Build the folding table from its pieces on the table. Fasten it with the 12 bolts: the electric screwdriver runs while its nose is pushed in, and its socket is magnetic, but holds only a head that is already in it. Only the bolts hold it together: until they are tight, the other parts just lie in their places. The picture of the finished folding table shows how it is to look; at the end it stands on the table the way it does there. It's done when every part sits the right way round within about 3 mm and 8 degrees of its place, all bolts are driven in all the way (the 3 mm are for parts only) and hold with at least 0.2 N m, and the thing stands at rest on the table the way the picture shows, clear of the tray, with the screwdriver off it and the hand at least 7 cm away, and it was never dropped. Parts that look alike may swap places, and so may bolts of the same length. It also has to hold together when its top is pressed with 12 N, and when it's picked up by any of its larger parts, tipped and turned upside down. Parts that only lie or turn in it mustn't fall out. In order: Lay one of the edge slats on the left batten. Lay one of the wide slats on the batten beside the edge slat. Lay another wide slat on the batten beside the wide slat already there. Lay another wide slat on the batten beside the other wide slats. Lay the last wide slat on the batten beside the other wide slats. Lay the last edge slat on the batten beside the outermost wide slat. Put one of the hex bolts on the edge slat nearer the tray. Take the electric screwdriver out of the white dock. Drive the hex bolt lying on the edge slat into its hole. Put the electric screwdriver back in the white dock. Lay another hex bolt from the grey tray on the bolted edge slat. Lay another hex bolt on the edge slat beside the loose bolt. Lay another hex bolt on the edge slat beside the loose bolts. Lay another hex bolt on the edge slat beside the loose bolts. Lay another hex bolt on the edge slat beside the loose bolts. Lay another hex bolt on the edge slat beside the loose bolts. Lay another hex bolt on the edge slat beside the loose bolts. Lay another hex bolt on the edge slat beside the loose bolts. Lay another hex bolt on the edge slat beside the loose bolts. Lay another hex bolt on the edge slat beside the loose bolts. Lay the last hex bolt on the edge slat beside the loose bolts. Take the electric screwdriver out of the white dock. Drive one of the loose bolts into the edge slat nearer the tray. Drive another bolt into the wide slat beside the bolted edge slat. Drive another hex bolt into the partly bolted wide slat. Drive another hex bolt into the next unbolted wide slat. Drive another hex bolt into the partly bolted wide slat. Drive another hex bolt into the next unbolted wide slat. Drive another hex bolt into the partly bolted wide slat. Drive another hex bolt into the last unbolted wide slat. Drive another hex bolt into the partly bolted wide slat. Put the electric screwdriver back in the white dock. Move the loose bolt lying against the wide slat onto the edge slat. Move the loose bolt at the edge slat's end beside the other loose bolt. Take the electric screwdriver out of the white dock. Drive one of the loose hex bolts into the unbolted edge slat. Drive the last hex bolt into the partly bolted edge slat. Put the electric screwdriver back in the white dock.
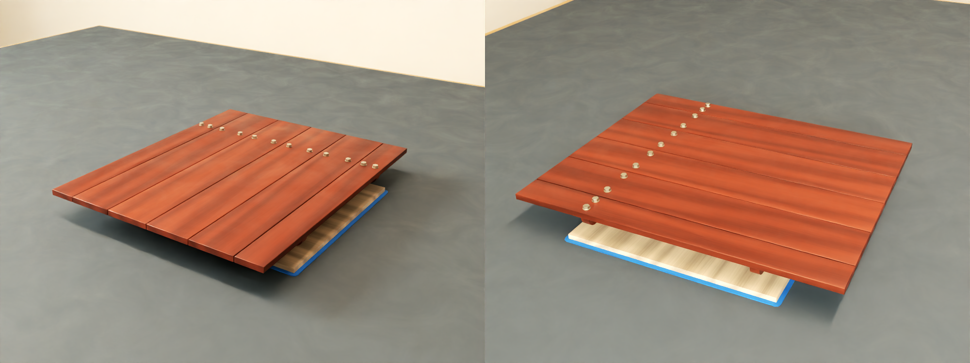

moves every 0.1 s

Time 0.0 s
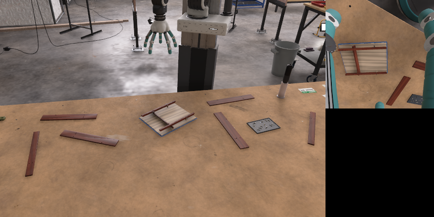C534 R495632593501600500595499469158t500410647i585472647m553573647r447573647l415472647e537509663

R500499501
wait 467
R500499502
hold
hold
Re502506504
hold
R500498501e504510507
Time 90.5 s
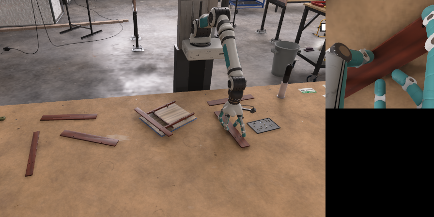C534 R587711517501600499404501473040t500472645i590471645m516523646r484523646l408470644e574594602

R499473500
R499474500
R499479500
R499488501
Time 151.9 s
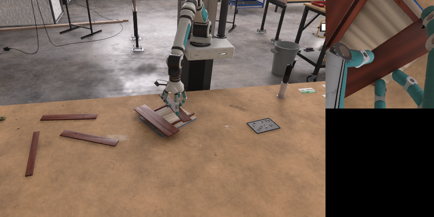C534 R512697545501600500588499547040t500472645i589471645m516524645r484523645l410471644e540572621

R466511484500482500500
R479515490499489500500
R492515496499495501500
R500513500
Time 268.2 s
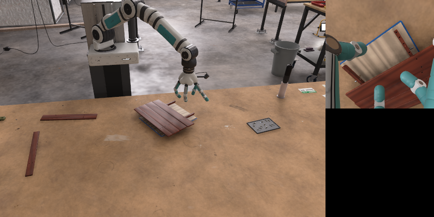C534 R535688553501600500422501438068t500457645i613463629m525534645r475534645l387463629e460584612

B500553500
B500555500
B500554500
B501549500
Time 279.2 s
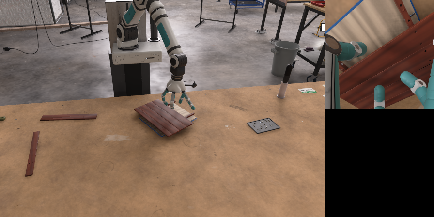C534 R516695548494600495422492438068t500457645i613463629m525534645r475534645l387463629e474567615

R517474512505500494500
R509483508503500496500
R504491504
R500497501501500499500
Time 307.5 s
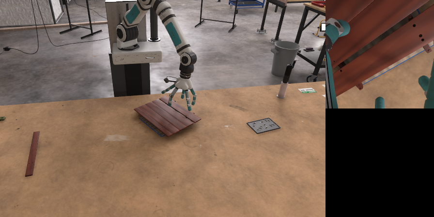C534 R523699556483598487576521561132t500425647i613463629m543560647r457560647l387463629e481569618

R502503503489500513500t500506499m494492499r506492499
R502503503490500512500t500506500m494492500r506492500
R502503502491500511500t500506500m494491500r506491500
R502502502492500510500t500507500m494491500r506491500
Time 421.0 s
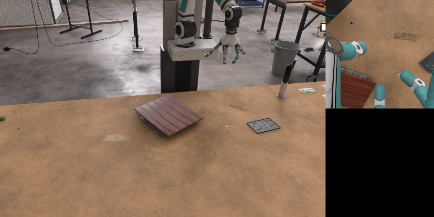C534 R593649590501600500514500401068t500458646i613463629m525534647r475534647l389464631e545545670

B500570500
B500570500
B500569501
B500568501
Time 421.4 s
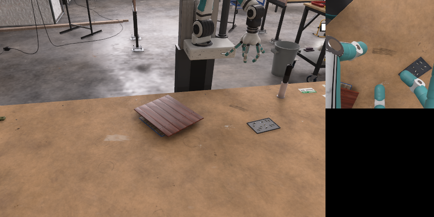C534 R623649594501600500514500401068t500458646i613463629m525534647r475534647l389464631e575545674

B500566501
B500565500
B500563500
B500561500
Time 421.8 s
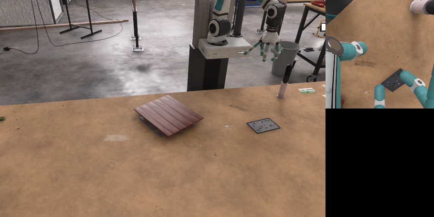C534 R650649599501600500515500401068t500458646i613463629m525534647r475534647l389464631e602545678

B500559501
B500557501
B500555501
B500552500
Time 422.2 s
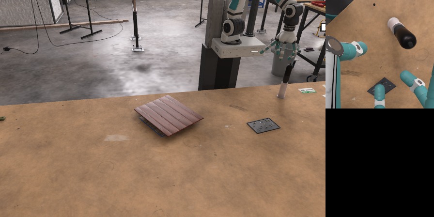C534 R675649602501600500515500401068t500458646i613463629m525534647r475534647l389464631e627545682

B500549500
B500547500
B500544501
B500541501
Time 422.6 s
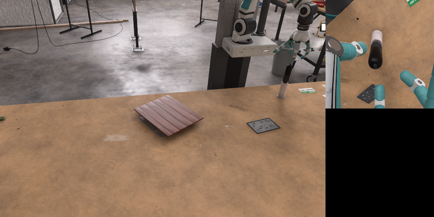C534 R695649606501600500515500401068t500458646i613463629m525534647r475534647l389464631e647545685

B500537500
B500534500
B500531500
B500528500
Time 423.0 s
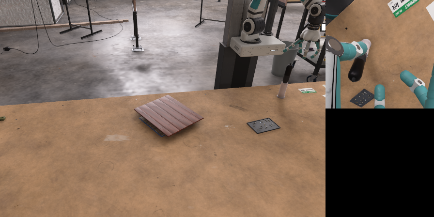C534 R710649608501600500515500401068t500458646i613463629m525534647r475534647l389464631e661545688

B500524500
B500520501
B500517501
B500513500
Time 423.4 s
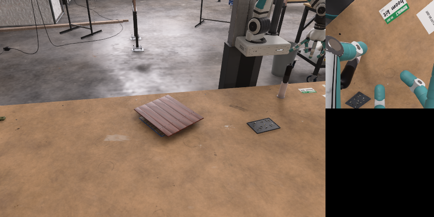C534 R719649609501600500515500401068t500458646i613463629m525534647r475534647l389464631e670545689

B500509500
B500505500
hold
hold
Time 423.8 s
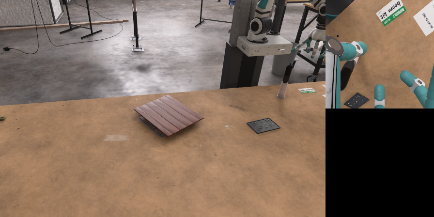C534 R721649610501600500515500401068t500458646i613463629m525534647r475534647l389464631e673545690

hold
hold
hold
hold
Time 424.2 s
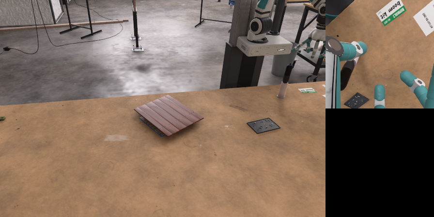C534 R721649610501600500515500401068t500458646i613463629m525534647r475534647l389464631e673545689

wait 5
Rt500499501m500501500r500501500
Rt500491503m505508502r495508502
Rt500475505m515521504r485521504
Rt500465502m520528502r478530502
Rt500465497m520527498r479529498
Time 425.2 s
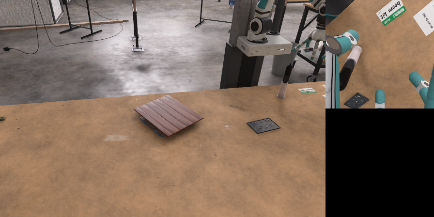C534 R721649610501600500515500401116t500433651i613463629m538553651r461554651l389464631e673545689

Rt500477496m515520496r486519496
Rt500488497
hold
Rt500500499
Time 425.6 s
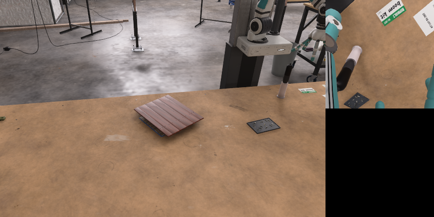C534 R721649610501600500515500401158t500410647i613463629m553572647r448572647l389464631e673545689

hold
hold
hold
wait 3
R501503498t500504500m498497499r501498499
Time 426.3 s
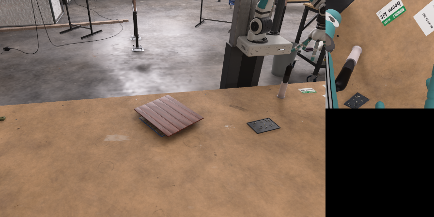C534 R721649610501600500515500401158t500411647i613463629m553573647r448572647l389464631e673545689

R504510493t500506500m497496499r502496499
R509520486t500508500m496494499r504494499
R514530479t500504500r503496500
R517536474t500505500m497496500r504495500
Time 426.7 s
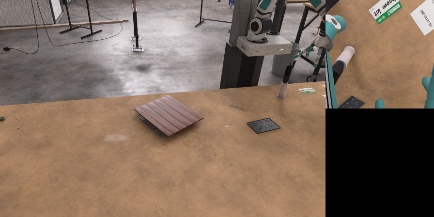C534 R726659603501600501515500401147t500419647i613463629m548566646r452566646l389464631e678547681

R518539472t500507500m496494500r505494500
R518540472t500508500m494492500r506492500
R519541474t500508500m493491500r506492500
R518541474t500506500m493491500r506491500
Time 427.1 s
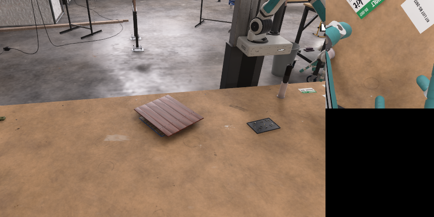C534 R735677591501600501515501401124t500429647i613463629m541556646r459557646l389464631e689554663

R517541471t500506500m494491500r506491500
R509539469t500506500m497496500r503495500
R497537467499499499500t500507500m497496500r503496500
R481529467499498499500t500508500m497496500r503496500
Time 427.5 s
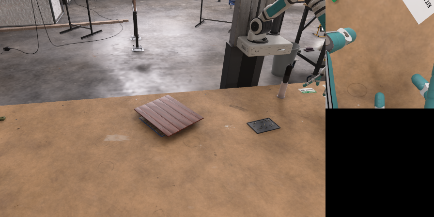C534 R737693577501600501516501401108t500437647i613463629m536550646r464549646l389464631e697566648

R467520470499498500500t500499500
R456511473499498500500t500512499i498501502m491487499r510487499l501500501
R451504477499498500500t500526495i495502504m484478495r516478495l504501503
R448500479499498500500t500533492i494502505m483477494r517477494l507502506
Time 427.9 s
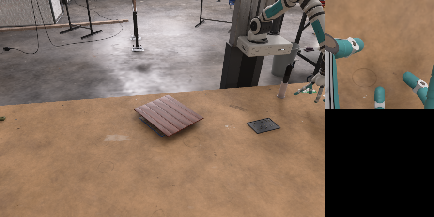C534 R719698566501600500519500402066t500458644i609465632m524533644r476532644l391465633e691570640

R448499481499497500500t500491501i502499498m507510501r493510501l497499497
R448499482500497500500m513518504r487518504
R448499483500498500500
R448498482500498500500
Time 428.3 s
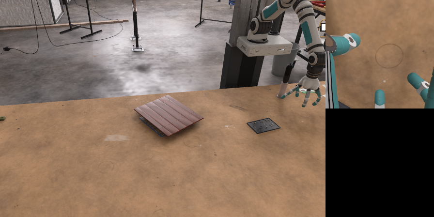C534 R697698558502600500523500403097t500443646i612464630m533545647r467545647l388463630e682571636

R450497481499498501500
R451498481499498501500
R450499481500498500500
R449499481500497500500
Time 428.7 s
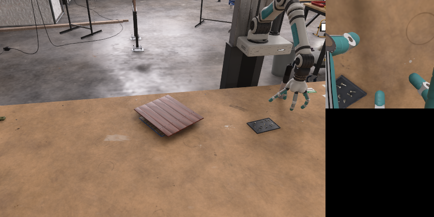C534 R676698549502600500526500403099t500442647i612464630m534547647r466546647l387463629e672574632

R450499481
R450499482499498501500
R450500482500498501500
R451500482500497500500
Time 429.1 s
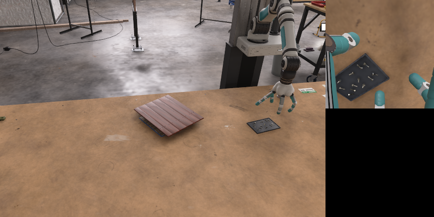C534 R655698541501600500530500405099t500442647i612464630m534547647r466546647l387463629e663580627

R453500483
R459499486499498501500
R469499490
R482499494
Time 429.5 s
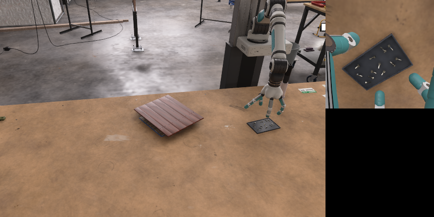C534 R639698535501600500532499405099t500442647i612464630m534547647r466546647l387463629e655586624

R493499498
hold
R500499501
hold
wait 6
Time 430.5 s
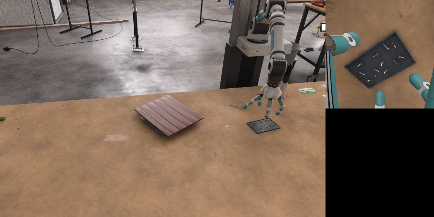C534 R638698534501600499532499405099t500442647i612464630m534547647r466546647l387463629e654587623

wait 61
Rt500502500m499499500r501499500
R498499500500505500500t500505500m497496500r503496500
R495500500500511499500t500506500m496495500r504495500
R491501499500520499500t500508500m495493500r505493500
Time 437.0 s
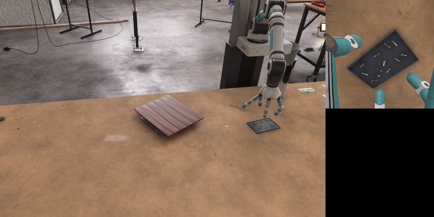C534 R637698534501600499521499402089t500448647i612464630m531543647r469543647l387463629e654588623

R489501499500527500500m497496500r503495500
R488501498501531500500t500507500m496495500r504494500
R487501497501533499500t500508497m495493497r505493497
R485501496500534500500t500510493m494491493r506492493
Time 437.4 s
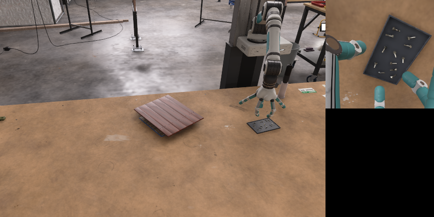C534 R631699532502600500475501403070t500458645i612463630m526535645r475535645l387463629e651591622

R485501497501534500500t500510489m493491489r506491489
R486501497501534500500t500510489m494492489r506492489
R486502497500533500500t500510493m494492493r506492493
R490501499500521500500t500508497m494492497r506492497
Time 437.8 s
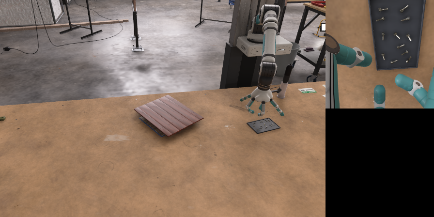C534 R625700531502600501433502426043t500471633i612464630m518524633r482524633l387463629e648595620

R496500501500508500500m494492499r506492499
Rm497495499r503495499
Rt500502500m497495499r503496499
Rt500503500m497496500r502497500
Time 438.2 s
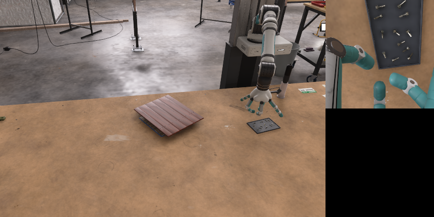C534 R625700531502600501431502428029t500475633i612463630m513517632r487517632l387463629e647595620

Rt500504500
Rt500501500m499500500r501500500
Rt500504498i499500501m498497498r502497498l502501502
Rt500508495i495502504m496494495r505494495l506502505
Rt500511493i494502505m494492493r506492493l506502505
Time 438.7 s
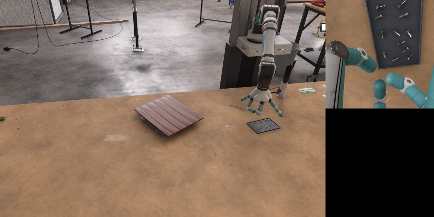C534 R625700531502600501431502428018t500481630i611464631m510513631r490514631l389464631e647595620

Rt500508496i494502505m496494496r505494496l506502505
R500500501500501500500t500496505i505498496m502503504r498503504l495498496
R497510500500508500500t500496506i506498495r498504505l494498495
R494522498500515500500t500497503i504499497m501503503r499502503l496499497
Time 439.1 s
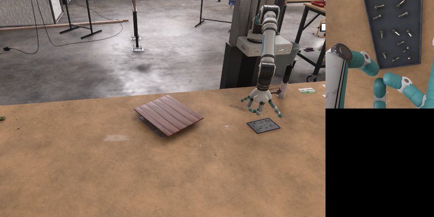C534 R625702530502600501428502431014t500484631i611464631m509512631r491512631l388464630e647597620

R495526499500512500500t500503498i498501502m498498499r501498499l502501502
R498521500t500500501i501500499m500501501r499501501l499500499
R499511501m501501501
R500503501500500500500t500499502
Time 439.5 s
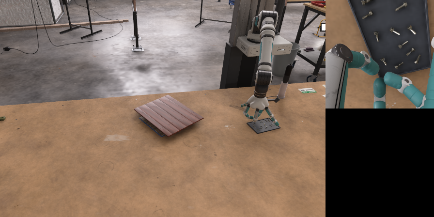C534 R623711530502600501421502439015t500484632i611464631m508512632r491512632l389464631e646603618

Ri502499498l498499498
R500499501
hold
hold
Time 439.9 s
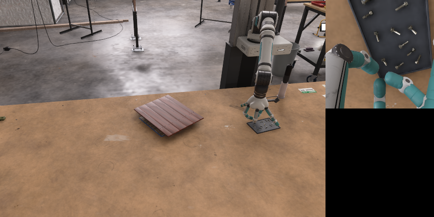C534 R623711530502600501421503439016t500484633i613463629m509513632r490513632l387463629e646603617

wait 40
R501502501
R503508499499500501500
R505512498498500502500
R504512499
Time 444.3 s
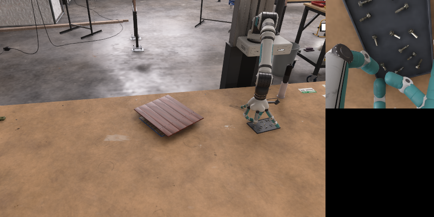C534 R624714529501600500421501439016t500484633i613463629m509513632r490513632l387463629e646604617

R503510500
R501508501
R501506501
hold
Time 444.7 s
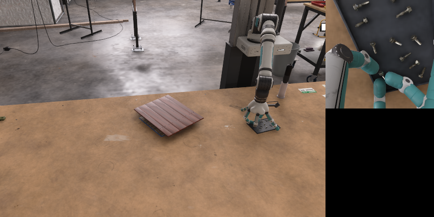C534 R625718529501600499421500439016t500484632i613463629m509513632r491513632l387463629e647606616

hold
hold
Rr500500501
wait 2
R500500502501500499500t500502499i499500501m499499499r501499499l501500501
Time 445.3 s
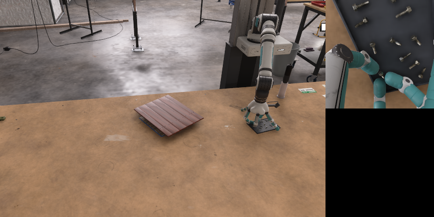C534 R625718529501600499421500439015t500484632i613463629m509513632r491513632l387463629e647606616

Rt500504498i496501503m498497498r502497498l504501503
Rt500505496i493502506m497496497r502496497l507502506
R501500501t500504498i494502505l506502505
R500499501t500502499i494502505m499498499r501498499l506502505
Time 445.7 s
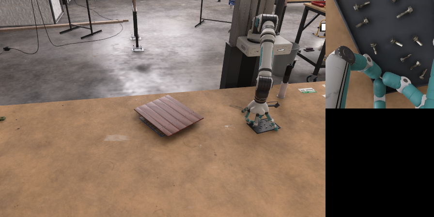C534 R625718529501600500421501439007t500490629i607465635m507509630r492510630l393465634e646607616

Rt500499502i494502505m500500501r500500501l506502505
Rt500499501i494502504l506502505
Rt500500501i497501502m499500501l504502503
Rt500501500m499499500r501499500l501501501
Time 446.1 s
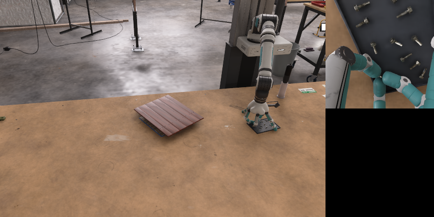C534 R625718529501600500421501439007t500489631i604466636m507509631r492510631l396466637e646607616

Ri495502504m499499499
Ri495502503m499499500
R500501500i496501503l500500499
R500502500i497501502
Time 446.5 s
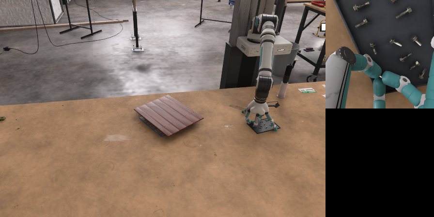C534 R625718529502600500421501439006t500490630i603466637m507508631r492509631l395466636e646607616

R500502501t500501500i496501503r502499499
R500503501500500499500i497501502l499500499
Rm499499499
Rr502498499
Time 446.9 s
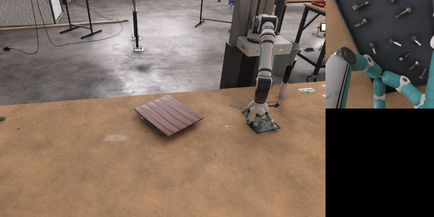C534 R625718529502600501421502439005t500490631i603466637m507508631r493509631l396466636e646608616

Rm498499499
hold
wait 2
Rt500501499
hold
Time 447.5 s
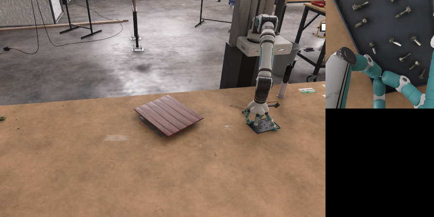C534 R625718529502600501421502439005t500490631i603466637m507508631r493509631l396466636e646608616

hold
R500502501t500501500
R500499501
R500495501
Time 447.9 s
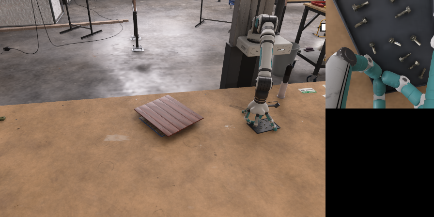C534 R625718529502600501421502439005t500491631i603466637m507508631r493509631l396466637e646608616

R500490501i497501502
R501486501i497501502
R501483501
R501483501m497499499
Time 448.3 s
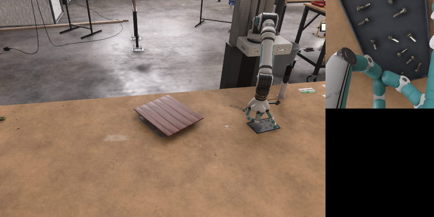C534 R625713529502600500421502439004t500491631i600467639m507508631r493509631l399467639e647604617

R500489501
hold
Rm498500499
Rr503499499
